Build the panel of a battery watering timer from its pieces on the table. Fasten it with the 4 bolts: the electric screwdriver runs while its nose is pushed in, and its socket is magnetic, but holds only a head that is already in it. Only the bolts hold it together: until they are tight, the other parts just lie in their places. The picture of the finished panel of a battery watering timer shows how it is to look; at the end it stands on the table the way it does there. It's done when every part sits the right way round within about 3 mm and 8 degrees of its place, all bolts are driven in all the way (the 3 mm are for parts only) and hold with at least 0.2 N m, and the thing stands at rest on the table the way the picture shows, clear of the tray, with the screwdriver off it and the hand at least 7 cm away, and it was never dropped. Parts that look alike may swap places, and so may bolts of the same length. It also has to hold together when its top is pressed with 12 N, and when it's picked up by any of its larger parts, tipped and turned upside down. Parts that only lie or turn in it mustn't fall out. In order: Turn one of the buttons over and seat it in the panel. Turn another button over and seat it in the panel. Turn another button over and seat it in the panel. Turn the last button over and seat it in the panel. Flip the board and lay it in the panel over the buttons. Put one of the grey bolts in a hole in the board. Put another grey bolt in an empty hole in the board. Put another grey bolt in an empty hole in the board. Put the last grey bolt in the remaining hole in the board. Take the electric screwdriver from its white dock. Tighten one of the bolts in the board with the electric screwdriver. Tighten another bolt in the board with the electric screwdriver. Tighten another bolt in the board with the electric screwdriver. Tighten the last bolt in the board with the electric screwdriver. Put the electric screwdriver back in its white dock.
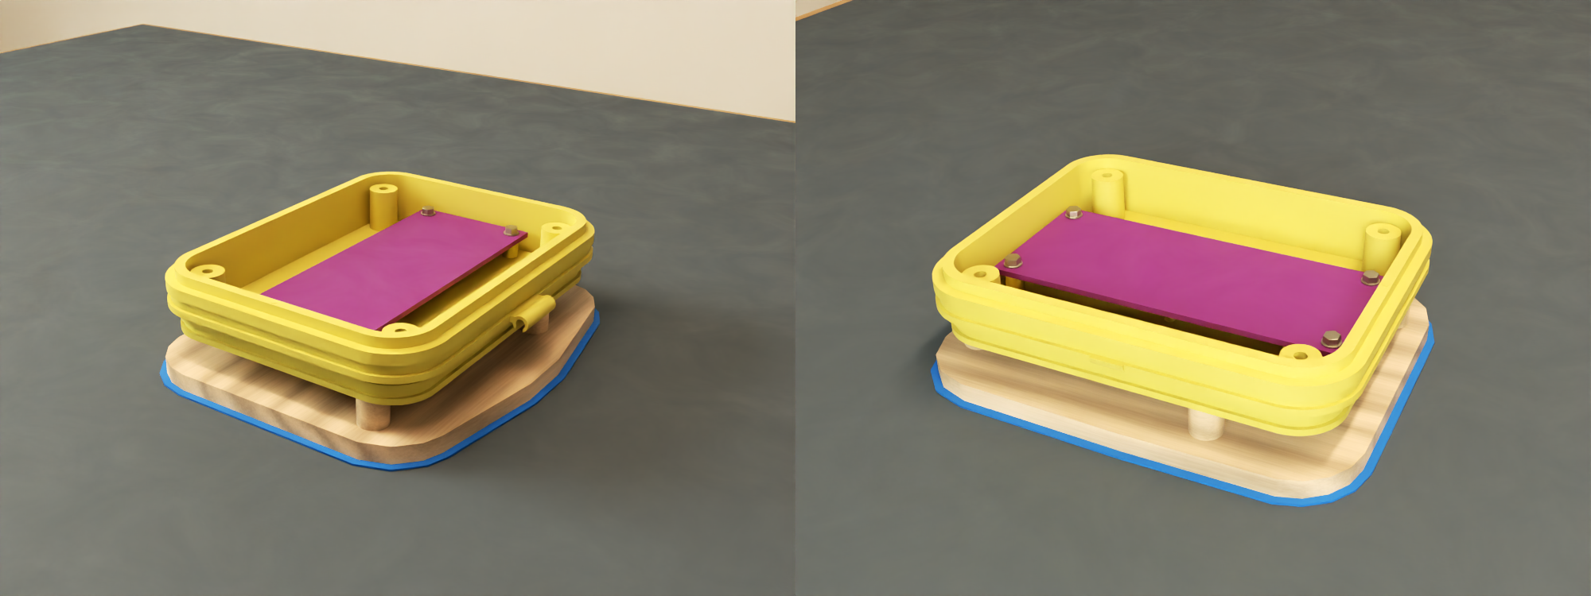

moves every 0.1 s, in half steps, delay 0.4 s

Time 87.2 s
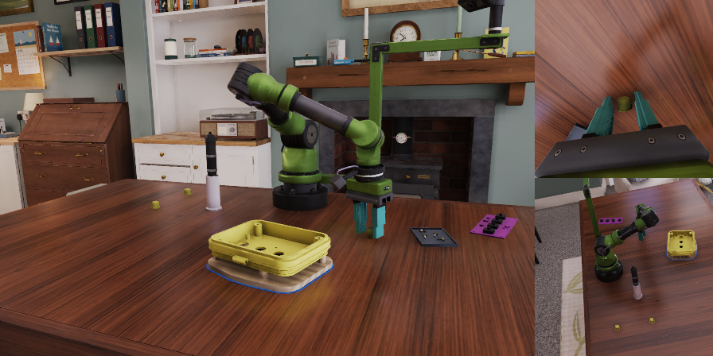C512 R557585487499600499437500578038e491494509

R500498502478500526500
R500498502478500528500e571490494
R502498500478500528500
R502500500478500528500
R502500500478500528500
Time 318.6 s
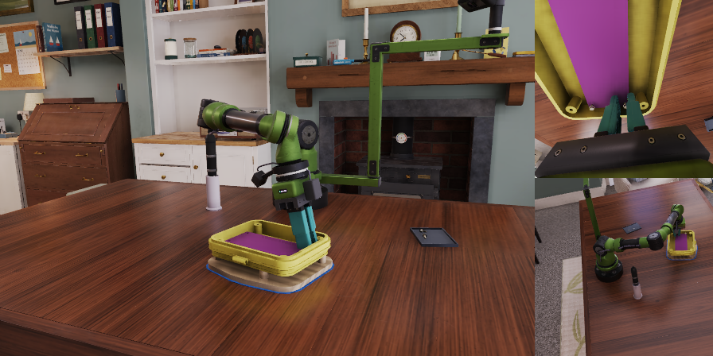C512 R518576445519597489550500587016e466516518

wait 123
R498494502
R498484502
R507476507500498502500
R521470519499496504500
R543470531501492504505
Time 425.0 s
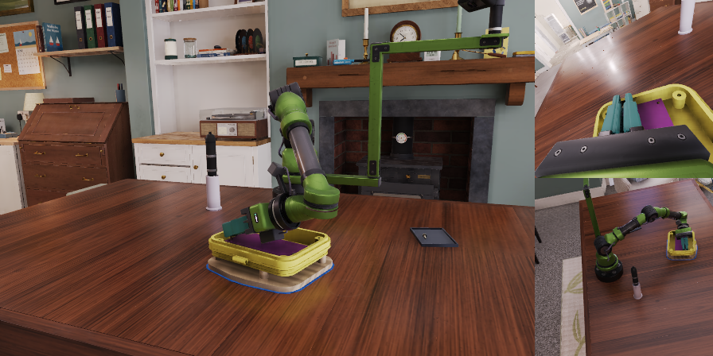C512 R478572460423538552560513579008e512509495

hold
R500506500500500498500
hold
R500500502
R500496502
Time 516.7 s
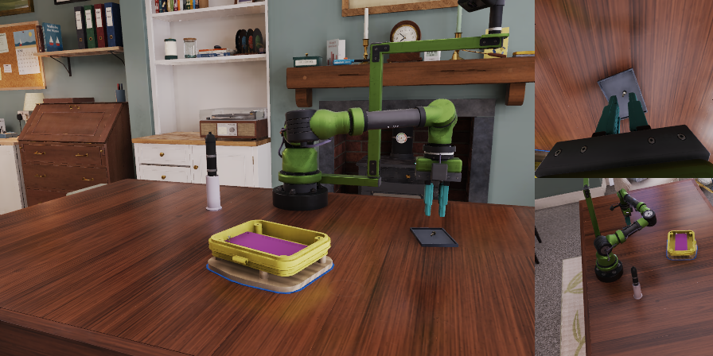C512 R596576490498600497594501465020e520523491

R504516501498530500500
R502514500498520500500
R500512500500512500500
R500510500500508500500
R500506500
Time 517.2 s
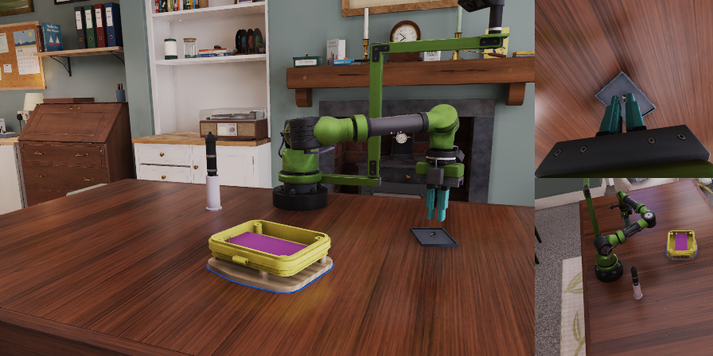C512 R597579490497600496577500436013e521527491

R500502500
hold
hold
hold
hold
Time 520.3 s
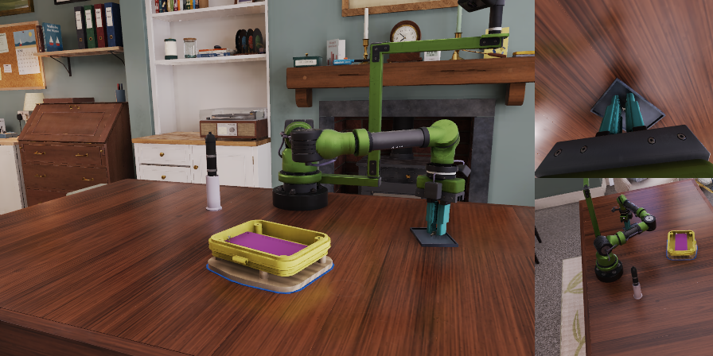C512 R597586490496600496570500428013e522532491

hold
hold
hold
hold
hold
R500500500500500500497
hold
hold
hold
R500500500500500500497
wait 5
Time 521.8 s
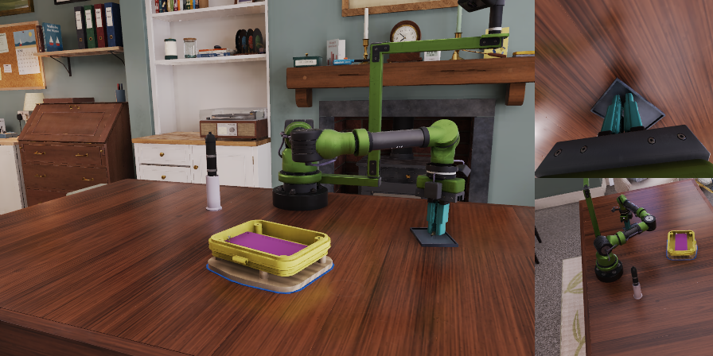C512 R597586490496600496570500428009e522532491

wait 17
R500492500
R498482500
R488470498502494502500
R473462494505488505500
R455456491511480508500
R439452488514474513500e466454507
R433454488516472513500
R433456488518470514500
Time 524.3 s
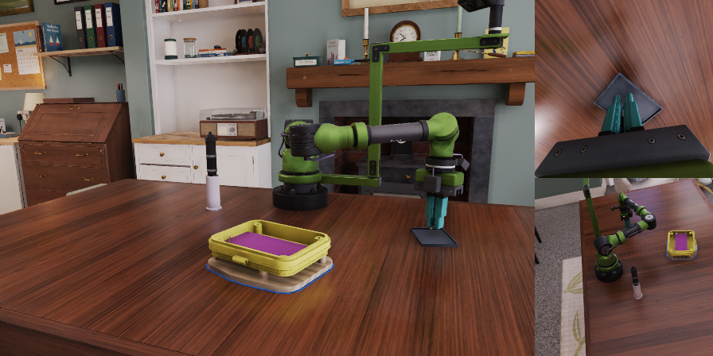C512 R594580490495600498573502432009e520527491

R431460488518470512500
R429466488518472512500
R429472488520472512500e472460519
R431476486520472510500
R431478486521472508500
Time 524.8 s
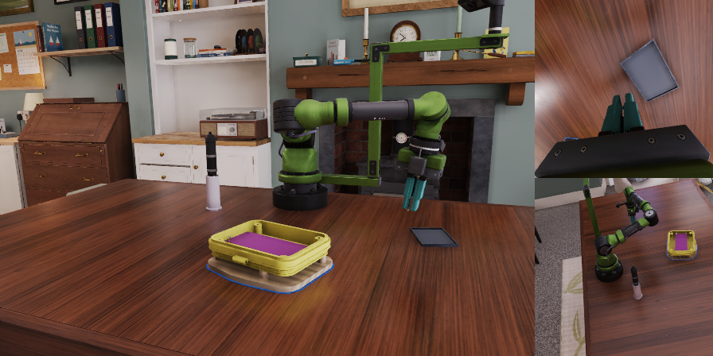C512 R576568486482598510587520455009e510513494

R431482488521472508500
R431486488521472508500
R429490486523472509500e488470518
R429492486525472507500
R431496486525474505500
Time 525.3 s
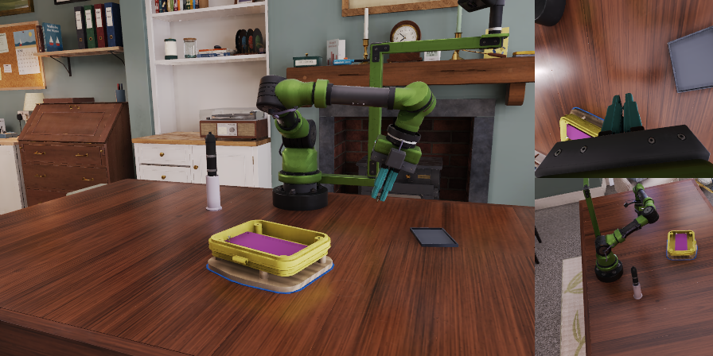C512 R557561483470593522593534485009e503502500

R431498486524474505500
R429500486524474505500
R427502487526474503500e498486510
R429502488528476504500
R431504488528476504500
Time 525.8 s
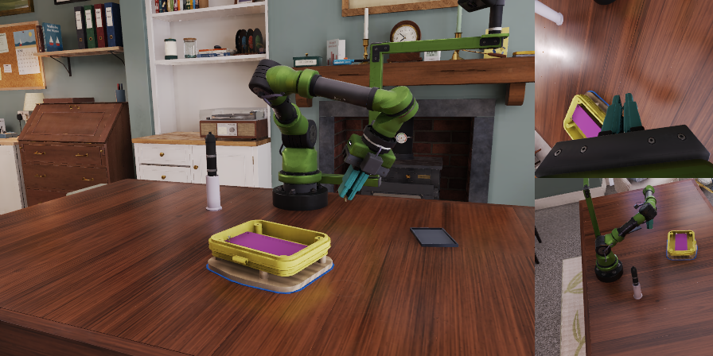C512 R537560479458584533591539517009e500494505

R433504488528476502500
R431506488528478502500
R431506486528480502500e505504495
R431508486531480500500
R431512488531480498500
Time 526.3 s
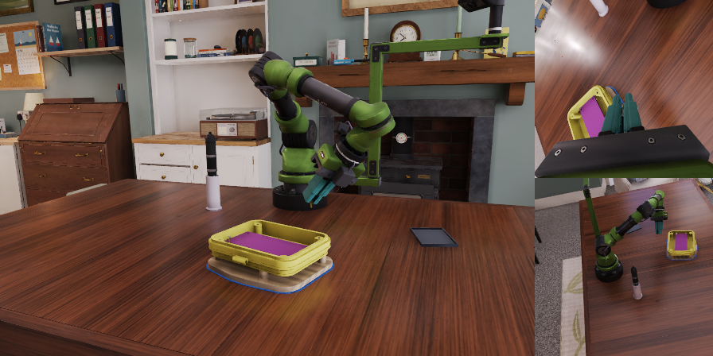C512 R517560476447573543582532547009e501491507

R431514486531480498500
R431518486531482498500
R440522492527484499500
R449524498523488499500
R465520499515492499500e489520492
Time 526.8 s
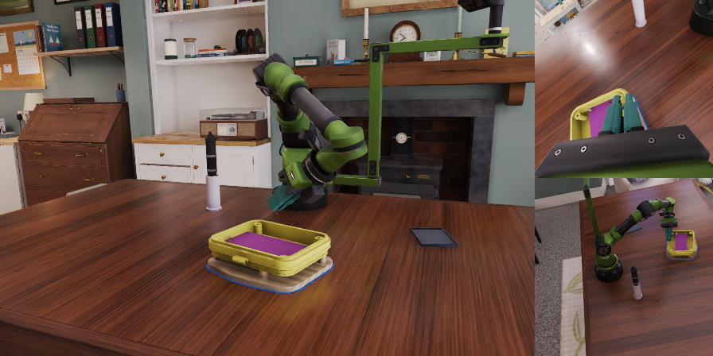C512 R498563472439560551571514569009e504493505

R479516502506494499500
R491512502
R496508501502500500500
hold
hold
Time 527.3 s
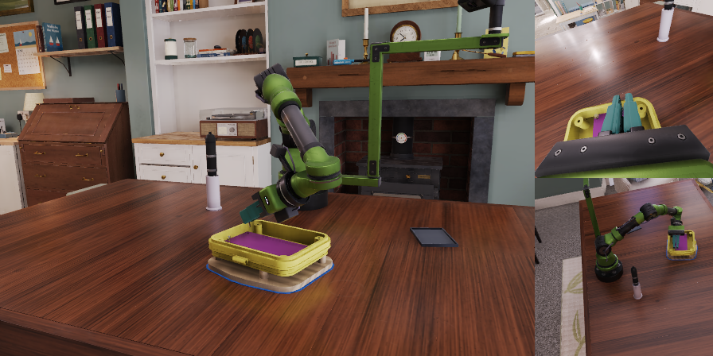C512 R486569471434551555564500577009e503498502

hold
hold
R500500502
hold
R500500500
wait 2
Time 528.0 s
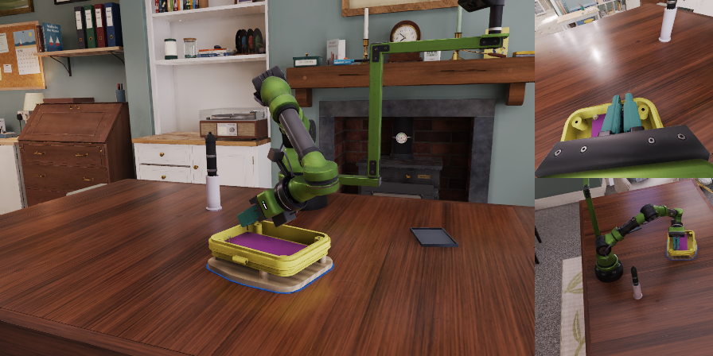C512 R485570471434550555564500577009e502499502

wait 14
R500502500
R500506500
R500506500
R500504500
R502502498
R502502498
R500504500
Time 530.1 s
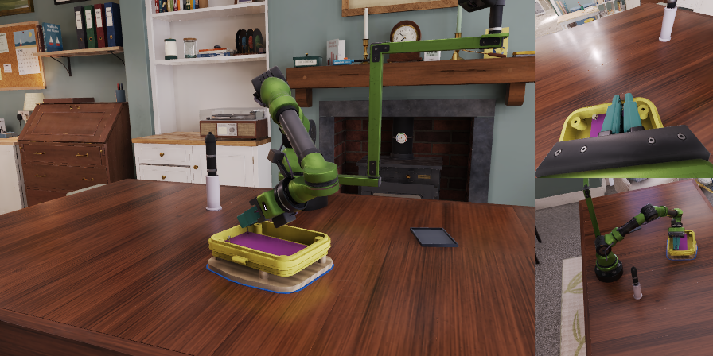C512 R485571471434550555564500577009e502500501

hold
R498502502
hold
R500500502502500502500
R500500500505500505500
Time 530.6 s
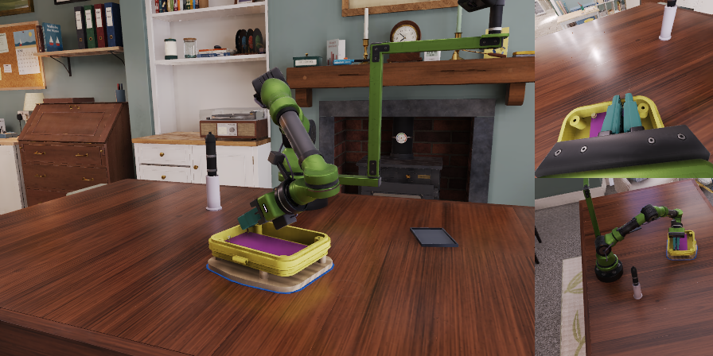C512 R486571471434550555564500577009e502500501

R500500498508500510500
R500500498508500512500
R502502498510500512500
R502502498510500510500
hold
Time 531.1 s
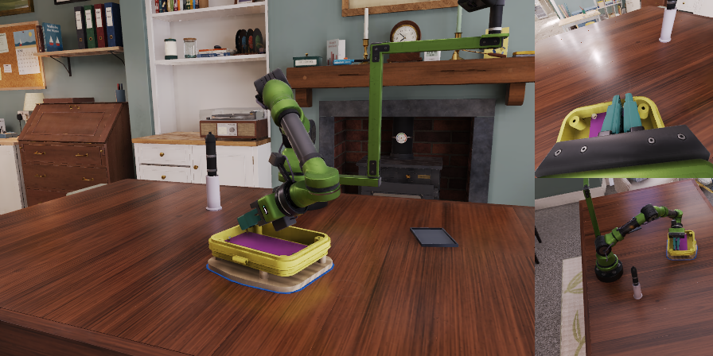C512 R485571471432546557564500577009e505502500

hold
hold
hold
R500500500500500500506
hold
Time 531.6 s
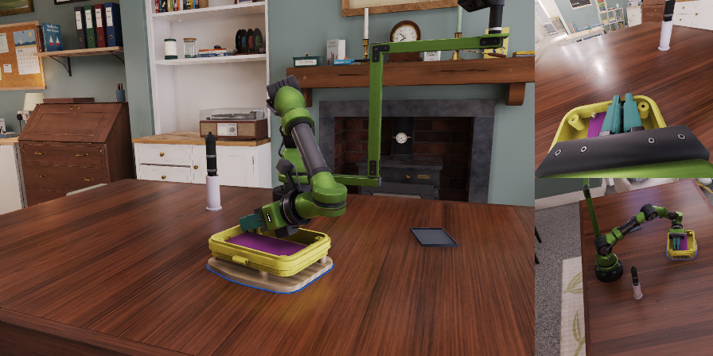C512 R486572471429538560564500577009e510504497

hold
hold
hold
hold
hold
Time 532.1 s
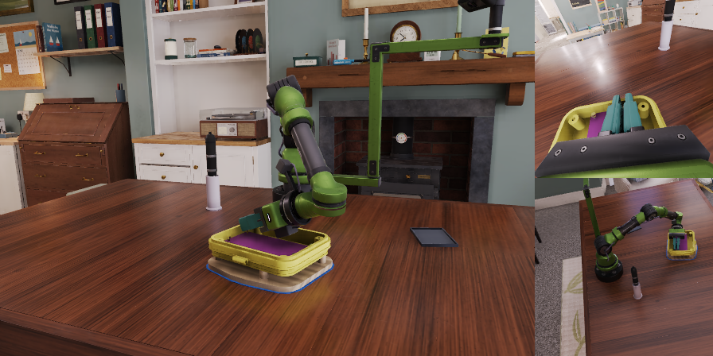C512 R486572471429538559564500577009e510504497

hold
hold
hold
hold
hold
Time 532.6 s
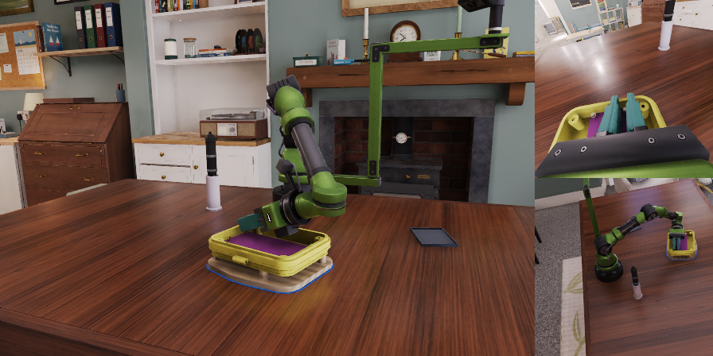C512 R486572471429538559564500577015e510504497

hold
hold
hold
hold
hold
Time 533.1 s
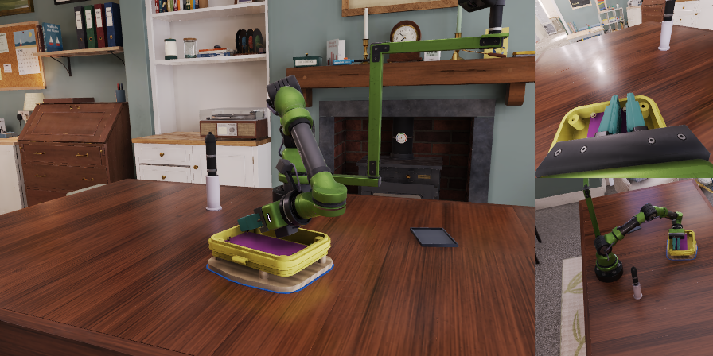C512 R486572471429538559564500577015e510504497

hold
hold
hold
hold
hold
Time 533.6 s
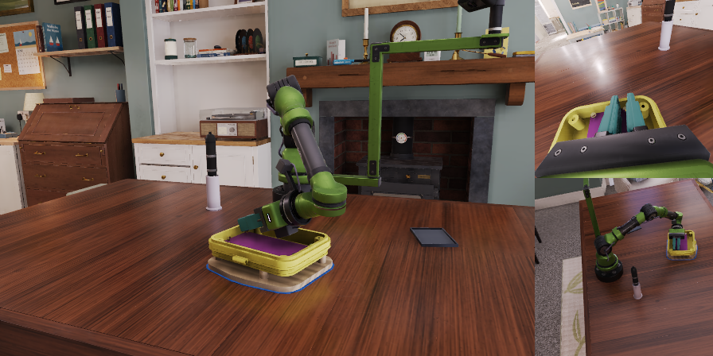C512 R486572471429538559564500577015e510504497

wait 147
R503492496
R507482495
R495476503498502500500
R477472514498504500540
R453470529496508497500e456466526
R434472546496510497500
R423472558495512497500
R422474564495514495500e432458554
R423474566497514495500
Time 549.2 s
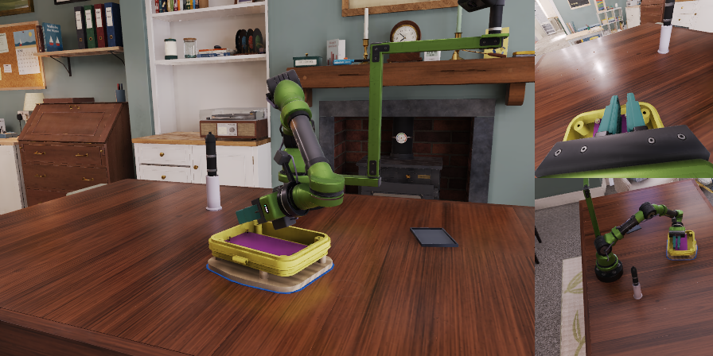C512 R483566472430539560566500575015e506498501

R427474567496514497500
R431474570496514497500
R432474572496514497500e459468561
R443472580496514497500
R457470589496514497500
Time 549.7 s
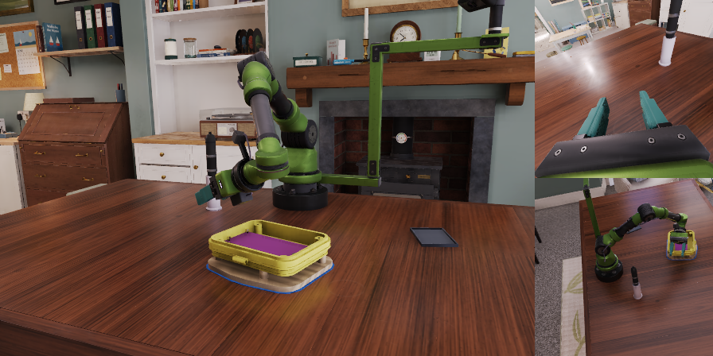C512 R462558489440544567574501567055e490487516

R485472595498514498500
R511474598498514498500e508454571
R532476594498512498500
R543478588500512500500
R548482587500510500500
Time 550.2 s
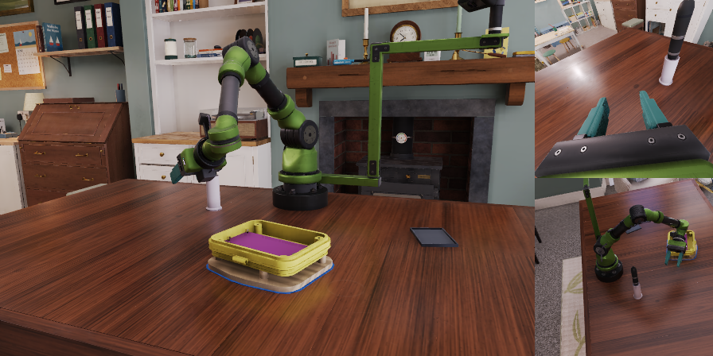C512 R447551512450548572583501556055e484475534

R548486587500510498500e546462556
R539494577500508498500
R526500562500506498500
R514504544
R504506529500502500500
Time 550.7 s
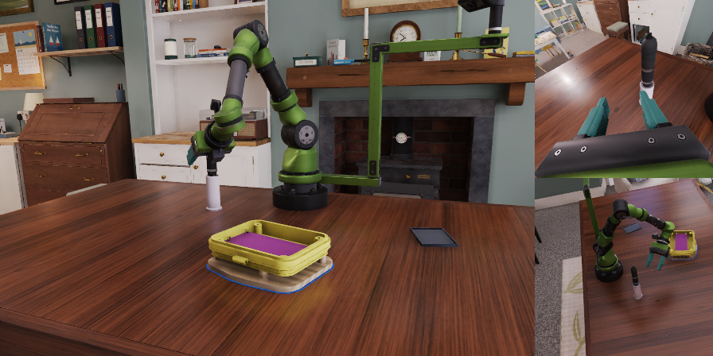C512 R456545538458550576588501547055e494463552

R498504518
R496502509e507498497
R497502504
hold
hold
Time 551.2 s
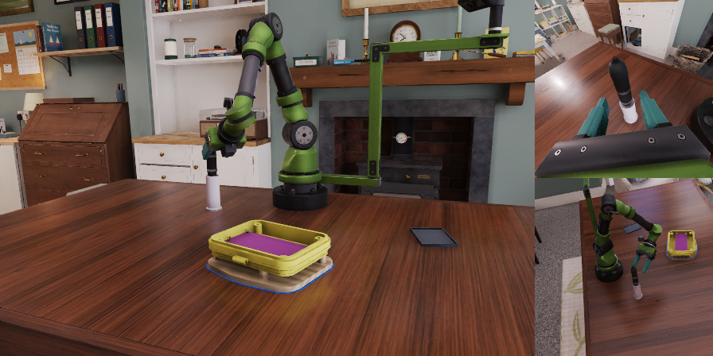C512 R461545551462550578590500544055e500460557

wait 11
R494504507
R491510516
R487516526
R485520532e502500500
R489516526
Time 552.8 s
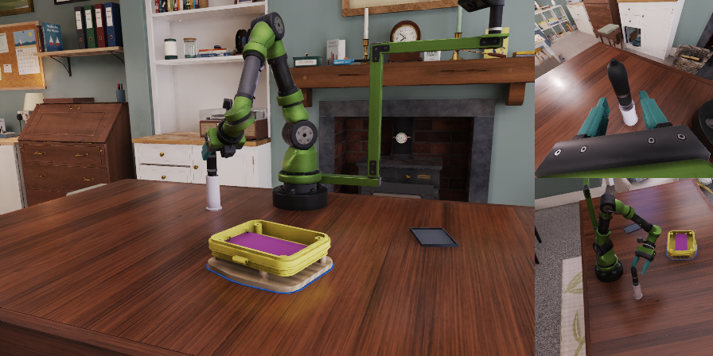C512 R461546552462550578590500544055e501460557

R492510517
R494506511
R495502505
R498502502
hold
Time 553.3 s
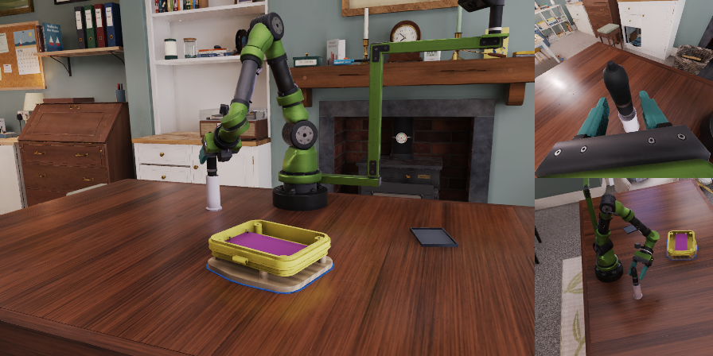C512 R457550559462550578590500544055e500460557

hold
R500500500500500500460
R500500500500500500460
R500500500500500500460
hold
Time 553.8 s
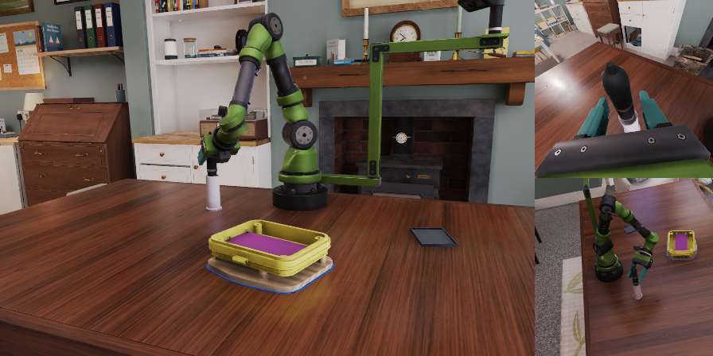C512 R456551560462550578590500544055e499460558

R500500500500500500460
R500500500500500500464
hold
hold
hold
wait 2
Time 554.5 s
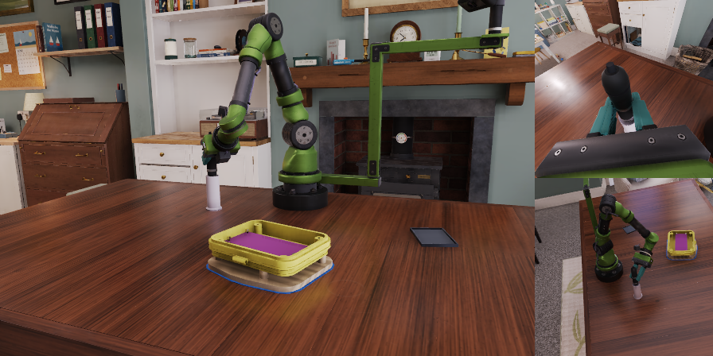C512 R456551560462550578590500544030e499460558

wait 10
R500498500
R500486500
R502470500
R500446498
R498424498
R498414500
R500416500
R500426500
R498438498
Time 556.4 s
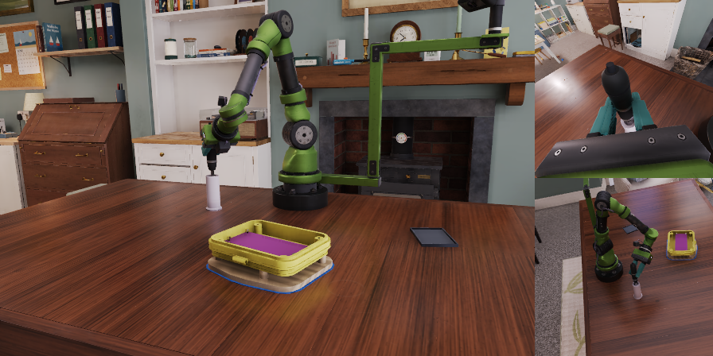C512 R456540560462550578590500544030e511457561

R492458490500498500500
R482476476500496500500
R466488454498490498500
R452496433495486495500
R445502419495482497500
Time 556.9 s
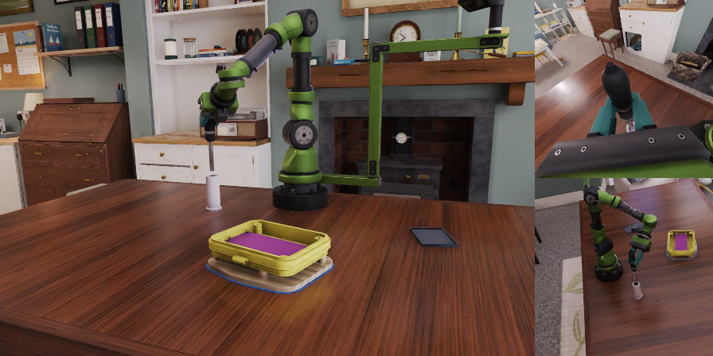C512 R456521559462551577590500544030e525456565

R444504413495480497500
R452504406495478497500
R465506403495476497500
R486506399496472497500
R509504396496470499500
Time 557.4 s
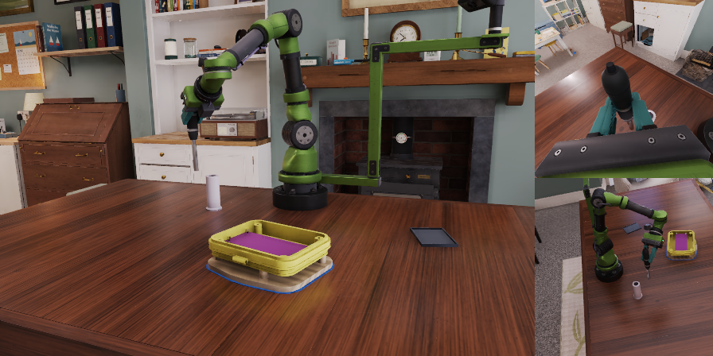C512 R443520541454555570583499556030e509457560

R533502399496470499500
R548504406498470500500
R558504414498472502500
R565504421497472504500
R570506425499472504500
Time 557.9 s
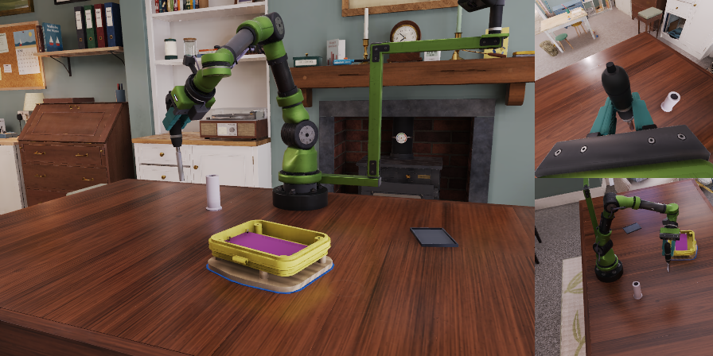C512 R442522513440559554566499575030e501461551

R572510427501474504500
R576512428503474505500e502514460
R579514430503474505500
R579520434503476507500
R576522438502478509500
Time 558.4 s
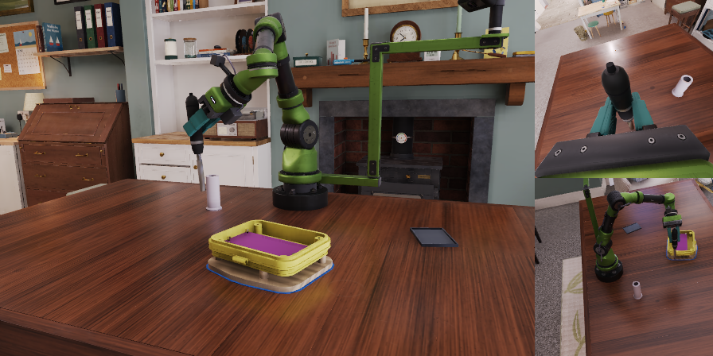C512 R460524491426557535544501590030e503463543

R561524449503482507500
R544526464503486505500
R527522479502492502500
R514518491e495512483
R505512497
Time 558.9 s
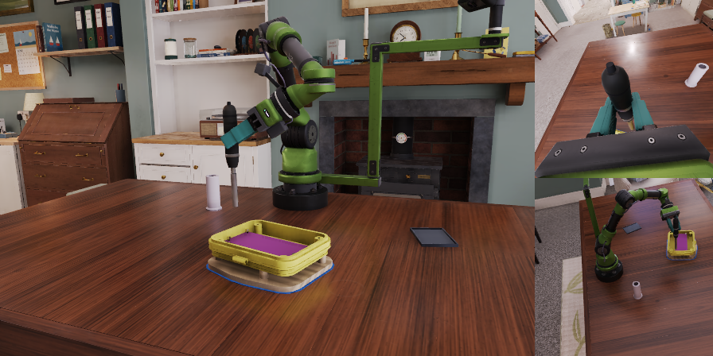C512 R481529473416551520523501597030e507468529

R500508498
hold
hold
hold
hold
